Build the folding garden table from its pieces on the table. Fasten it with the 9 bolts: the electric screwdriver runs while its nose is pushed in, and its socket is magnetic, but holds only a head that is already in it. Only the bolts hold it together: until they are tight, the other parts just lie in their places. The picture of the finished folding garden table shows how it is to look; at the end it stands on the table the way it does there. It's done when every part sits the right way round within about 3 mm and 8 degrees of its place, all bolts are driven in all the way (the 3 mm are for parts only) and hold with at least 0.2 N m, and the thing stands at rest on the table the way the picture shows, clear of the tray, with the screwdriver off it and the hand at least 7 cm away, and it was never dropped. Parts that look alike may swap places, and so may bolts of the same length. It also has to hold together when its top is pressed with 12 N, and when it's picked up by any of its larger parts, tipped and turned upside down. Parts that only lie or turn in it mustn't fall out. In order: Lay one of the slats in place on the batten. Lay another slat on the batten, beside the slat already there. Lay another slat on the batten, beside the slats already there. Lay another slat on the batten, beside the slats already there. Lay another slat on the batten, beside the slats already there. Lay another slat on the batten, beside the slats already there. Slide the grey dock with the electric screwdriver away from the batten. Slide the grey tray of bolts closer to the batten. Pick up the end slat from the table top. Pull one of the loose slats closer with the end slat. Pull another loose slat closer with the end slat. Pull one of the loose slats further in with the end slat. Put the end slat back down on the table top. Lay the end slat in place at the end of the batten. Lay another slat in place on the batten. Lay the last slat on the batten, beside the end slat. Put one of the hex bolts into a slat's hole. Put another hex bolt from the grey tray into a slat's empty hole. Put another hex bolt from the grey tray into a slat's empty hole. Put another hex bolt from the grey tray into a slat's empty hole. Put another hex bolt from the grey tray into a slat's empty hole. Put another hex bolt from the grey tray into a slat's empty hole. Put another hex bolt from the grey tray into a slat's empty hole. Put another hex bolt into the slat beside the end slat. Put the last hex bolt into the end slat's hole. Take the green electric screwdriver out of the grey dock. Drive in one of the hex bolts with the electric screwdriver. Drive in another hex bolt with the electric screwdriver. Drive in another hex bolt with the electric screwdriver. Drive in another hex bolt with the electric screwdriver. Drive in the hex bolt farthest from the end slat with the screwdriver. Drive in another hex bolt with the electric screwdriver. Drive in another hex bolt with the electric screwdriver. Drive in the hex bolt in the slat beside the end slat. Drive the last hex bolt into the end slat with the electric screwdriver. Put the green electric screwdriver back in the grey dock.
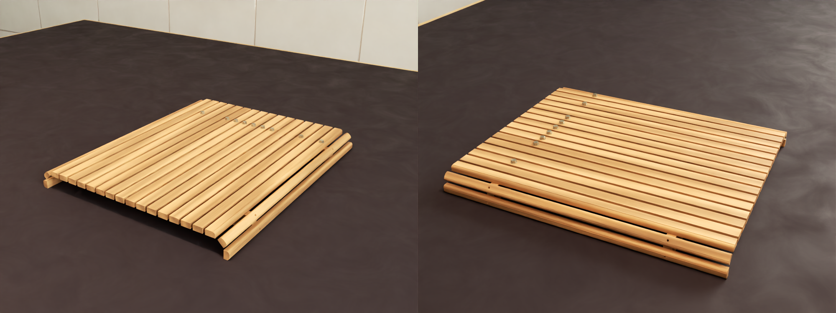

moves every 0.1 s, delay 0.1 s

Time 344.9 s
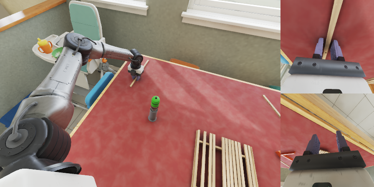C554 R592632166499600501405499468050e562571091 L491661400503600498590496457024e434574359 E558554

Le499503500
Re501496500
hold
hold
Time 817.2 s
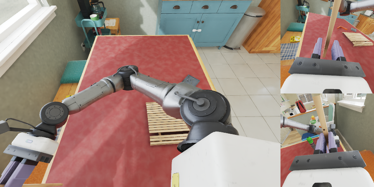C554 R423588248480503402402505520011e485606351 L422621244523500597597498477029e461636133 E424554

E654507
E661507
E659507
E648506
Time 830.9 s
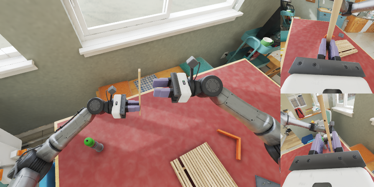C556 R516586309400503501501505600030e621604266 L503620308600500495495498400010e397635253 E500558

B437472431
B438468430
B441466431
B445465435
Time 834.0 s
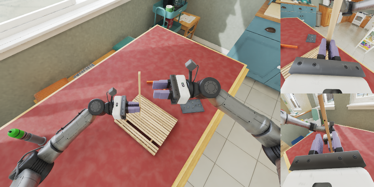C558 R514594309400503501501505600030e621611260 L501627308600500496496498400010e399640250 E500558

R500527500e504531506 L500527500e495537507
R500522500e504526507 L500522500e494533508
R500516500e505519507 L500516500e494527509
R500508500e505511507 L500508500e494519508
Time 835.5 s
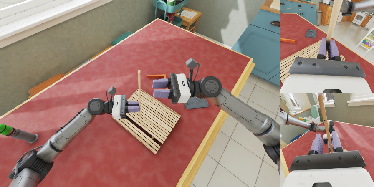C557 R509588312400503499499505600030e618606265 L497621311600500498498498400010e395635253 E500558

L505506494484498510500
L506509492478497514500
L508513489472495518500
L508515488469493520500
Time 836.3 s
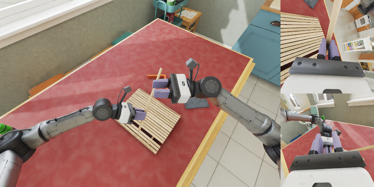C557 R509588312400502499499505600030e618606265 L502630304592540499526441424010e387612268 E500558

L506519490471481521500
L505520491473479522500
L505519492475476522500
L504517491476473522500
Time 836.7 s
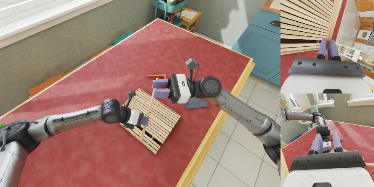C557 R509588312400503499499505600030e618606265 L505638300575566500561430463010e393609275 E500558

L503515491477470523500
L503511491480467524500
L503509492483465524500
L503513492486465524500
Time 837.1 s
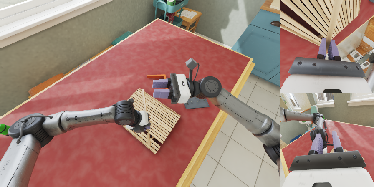C557 R509588312400503499499505600030e618606265 L506645296549587501586451516010e404609281 E500558

L502520492489465524500e537502511
L502525493493468521500
L501526495495473517500
L500522496497480512500
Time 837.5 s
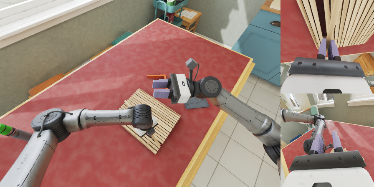C557 R509588312400503499499505600030e618606265 L507652293517599503576485563010e419610286 E500558

L499515497499487508500
L499508499500494504500
hold
hold
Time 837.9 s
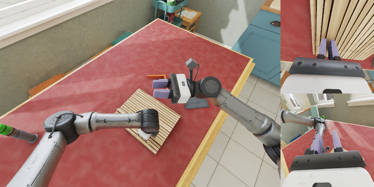C557 R509588312400503499499505600030e618606265 L507659292503600502562497578010e425613285 E500558

L501499500500500500500
hold
hold
hold
hold
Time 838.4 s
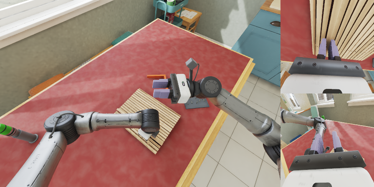C557 R509588312400503499499505600030e618606265 L507659292503600502562497578010e425613285 E500558

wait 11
L500501500
L499502500
L499504500
L500505500
L501506500
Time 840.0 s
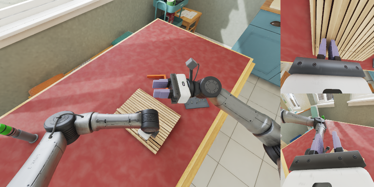C557 R509588312400503499499505600030e618606265 L507660292503600502562497578010e425614285 E500558

L501506500
L500505500
L500504500
hold
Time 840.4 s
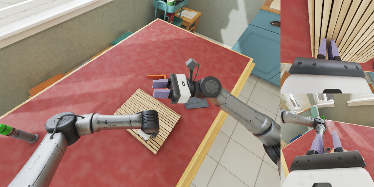C557 R509588312400503499499505600030e618606265 L507663292503600502562497578010e425615284 E500558

hold
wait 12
L499500500
hold
L499500500
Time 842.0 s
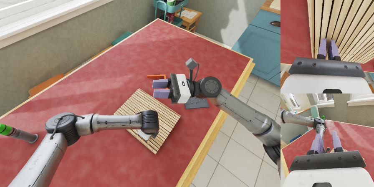C557 R509588312400503499499505600030e618606265 L507663292503600502562497578010e425615284 E500558

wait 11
L500500500500500500515
L500500500500500500505
hold
hold
hold
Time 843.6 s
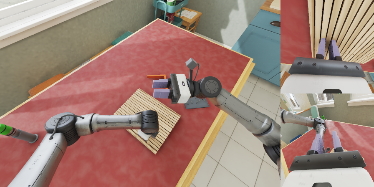C557 R509588312400503499499505600030e618606265 L507663292503600502562497578019e425615284 E500558

L500496500
L500490500
L500482500e499489506
L500475501
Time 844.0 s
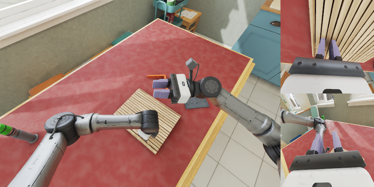C557 R509588312400503499499505600030e618606265 L507661292503600502562497578015e425614285 E500558

L500475501
L500480500
L500488500
hold
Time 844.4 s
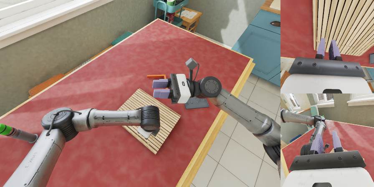C557 R509588312400503499499505600030e618606265 L507652292503600502562496578015e425609287 E500558

hold
hold
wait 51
R501500500501500500483
R502502501506501499500
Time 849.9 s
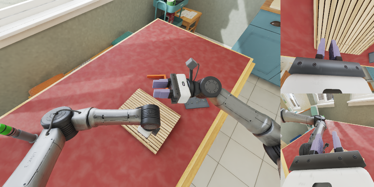C557 R509588312400503499499505600030e618606265 L507651292503600502562497578015e425609287 E500558

R505505502512503498500
R509508502520504496500
R513511503528505495500
R516514504536506492500
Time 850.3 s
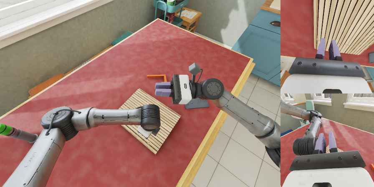C557 R512590313400506504503483598013e620606263 L507651292503600502562497578015e425609287 E500558

R518517506542507490500
R520518506544507488500
R520517506543506486500
R519517505541504485500e512498485
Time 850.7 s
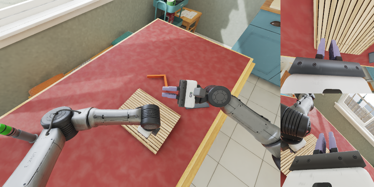C557 R520597316403513520505429571013e624609256 L507651292503600502562497578015e425609287 E500558

R518516505540503484500
R518518506540502482500
R519518506541502479500
R519520505542501477500
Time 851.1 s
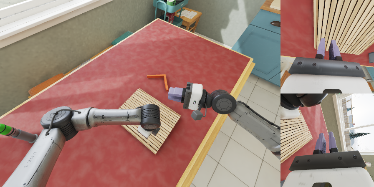C557 R528604318408520534485403519013e629608250 L507650292503600502562497578015e425609287 E500558

R520519505541500476500
R519519505538499475500
R519518505536498475500
R519519506535497473500
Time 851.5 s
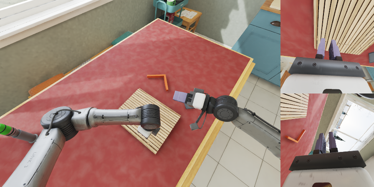C557 R536612320416527548453419464013e633607244 L507650292503600502562497578015e425609287 E500558

R519520506535497471500
R518519505533496470500
R517518504531495469500
R518519505530495468500
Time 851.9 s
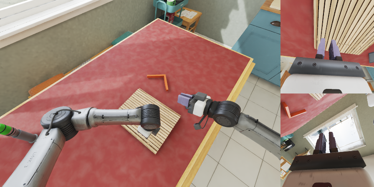C557 R543619323426533558433471431013e636605240 L507650292503600502562497578015e425609287 E500558

R519519505530494466500
R519520505529493464500
R519520504527493463500
R518520505524493463500
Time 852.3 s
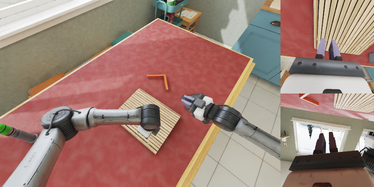C557 R551627324438540568443536427013e637604237 L507650292503600502562497578015e425609287 E500558

R517519505522492464500
R517519505521492463500
R518520504520491460500
R518520503518490459500
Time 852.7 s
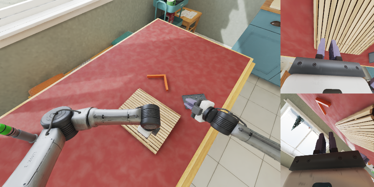C557 R559637326455546576491583444013e638604236 L507650292503600502562497578015e425609287 E500558

R518520504517490459500
R518519504515490459500
R517519503512490460500e499495507
R517519503510489459500
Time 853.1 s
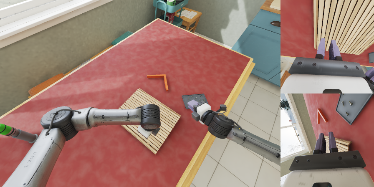C557 R565644327470550581542583464013e638603237 L507650292503600502562497578015e425609287 E500558

R518520503509489457500
R518521503507489456500
R516520503505489457500
R515518503503490462500
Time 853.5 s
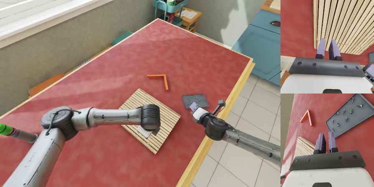C557 R572653328489552584588545484013e637602240 L507650292503600502562497578015e425609287 E500558

R513514502502491469500
R509510501501494477500
R505507501500496485500 L500500499
R502504501500499493500
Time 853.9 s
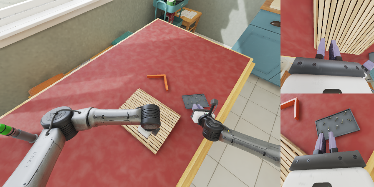C557 R577659329501552586600505496013e636602243 L507650292503600502562497578015e425609287 E500558

R501501500500500498500
hold
hold
hold
hold
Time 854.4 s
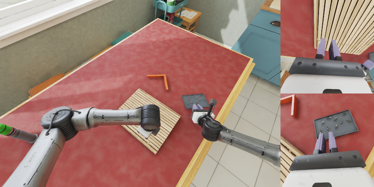C557 R577659329502552586600502496013e635603243 L507650292503600502562497578015e425609287 E500558

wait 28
R500500502
R500501505
R500502511
R500503518500499500500
R500505523
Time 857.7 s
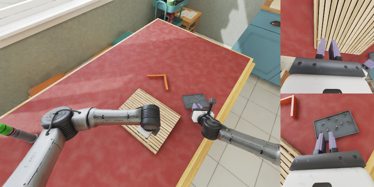C557 R578660332502552586600502496013e634603245 L507650292503600502562497578015e425609287 E500558

R500505524500499500500
R500506519
R500508513500499500500
R500508507
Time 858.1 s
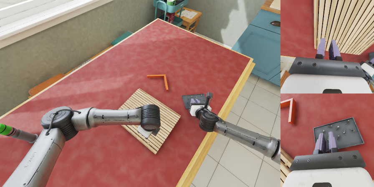C557 R578662341501552586600502498013e631605249 L507650292503600502562497578015e425609287 E500558

R500507502
R500506500
hold
R500504500
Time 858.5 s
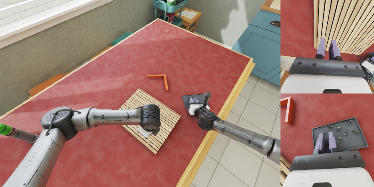C557 R578665343501552586600502498013e630607250 L507650292503600502562497578015e425609287 E500558

hold
R500504498499500500487
hold
hold
hold
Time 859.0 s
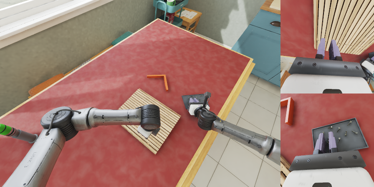C557 R578665343500551586600502498013e629607250 L507650292503600502562497578015e425609287 E500558

hold
hold
hold
hold
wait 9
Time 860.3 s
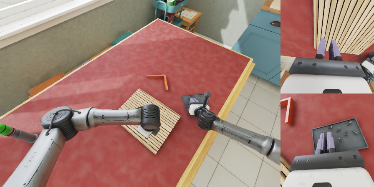C557 R578665343500551586600502498006e629607250 L507650292503600502562497578015e425609287 E500558

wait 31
R500501498 L495499500500501500500
R499497498 L488497500500503500500
R497490497498500501500 L476494500500506500500
R495481497497501502500 L465492500500509500500
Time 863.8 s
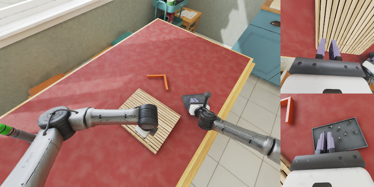C557 R577664342500552585600502498006e630606250 L504650292503600502565497576015e423608287 E500558

R489477493492502503500 L455490500500512500500e456486493
R480477487486503505500 L448489499500514500500
R471480480480504508500 L443489498500515501500
R464484474475505510500 L441490497500515501500
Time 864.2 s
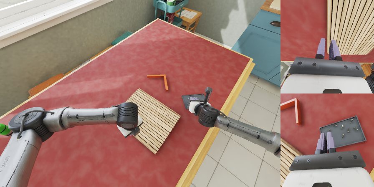C557 R572654338500564577600507494006e631600252 L484645292504600502577496563015e405604284 E500558

R459489470472507510500e489487524 L442491497500515500500
R456493469471508509500 L443493499500514500500
R453498466468509509500 L443493501500514501500e452479469
R450501463466510508500 L444494503500514501500
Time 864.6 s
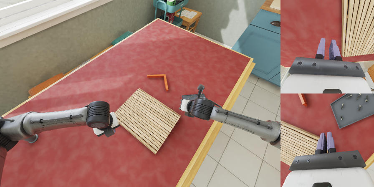C557 R555649326496588547597516479006e627595261 L460641291504600501589496545015e383597273 E500558

R449503462466511506500 L444495504499514500500
R451505463467511504500 L445497503499514500500
R458508468471510503500 L445497500500514500500
R466513474476509502500 L445498497501514500500
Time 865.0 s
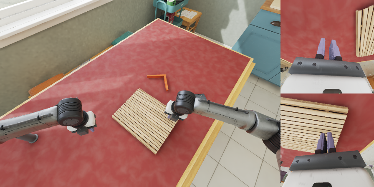C557 R535651311492600502591508459006e614598273 L437639292504600500596496526015e365589258 E500558

R475517481482507501500 L444499493500513501500
R484518488488504500500 L445500488500513501500
R492514495494502500500 L447501483500514500500
R498509498 L449501478500514500500
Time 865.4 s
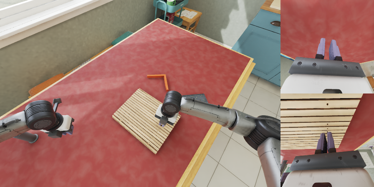C557 R526657304491598480587498450006e605604278 L413639288504600500600496507015e353582238 E500558

R500505500 L455502476500513500500
L462502475500511500500
L473502480500508500500
L482501486500506501500
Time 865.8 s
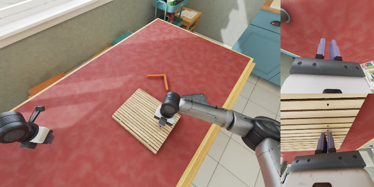C557 R525659304490597480587498450006e603606277 L395640278504600499599496489015e347574218 E500558

L492501493
hold
hold
hold
hold
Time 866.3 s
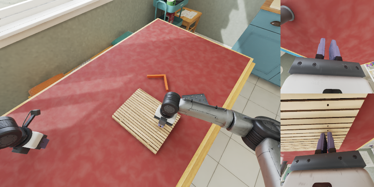C557 R525659304490597480587498450006e603606277 L392640275504600499599496485015e346572212 E500558

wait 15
R500501500
R500502500
R500503500
R500503500
R500503500
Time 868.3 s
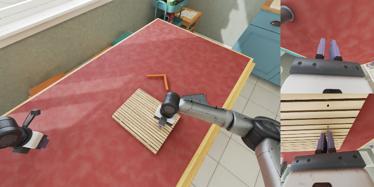C557 R525660304490597480587498450006e603606277 L392640275504600499599496485015e346572212 E500558

R501503500
R501503500
hold
hold
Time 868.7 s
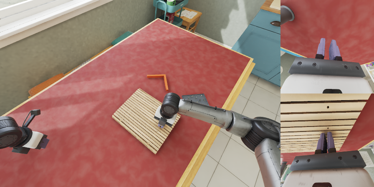C557 R525661304490597480587498450006e603606277 L392640275504600499599496485015e346572212 E500558

R500500500
hold
hold
hold
hold
R500500500500500500515
R500500500500500500506
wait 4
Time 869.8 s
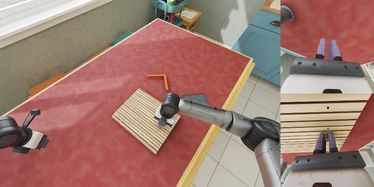C557 R525661304490597480587498450012e603607277 L392640275504600499599496485015e346572212 E500558

hold
hold
hold
hold
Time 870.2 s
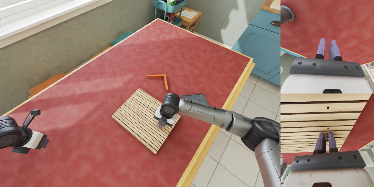C557 R525661304490597480587498450012e603607277 L392640275504600499599496485015e346572212 E500558

hold
hold
hold
hold
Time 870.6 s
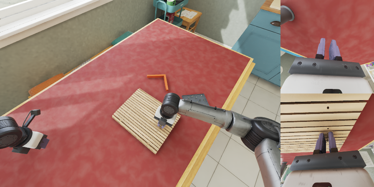C557 R525661304490597480587498450012e603607277 L392640275504600499599496485015e346572212 E500558

hold
hold
hold
hold
